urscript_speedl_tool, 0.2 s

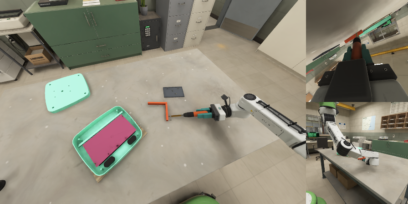R 275 555 289, -96 29 4, -15 -35 -92, 30. Base. Head -20 56. Camera 1370, 0 83 56, 100 0 0

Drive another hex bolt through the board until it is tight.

speedl(in_tool([0.006, -0.004, 0.002, 0.00, 0.00, 0.00]), a=5)
rq_move(254)
set_base([0.000, 0.000, 0.00])
set_head([0.00, 0.00])
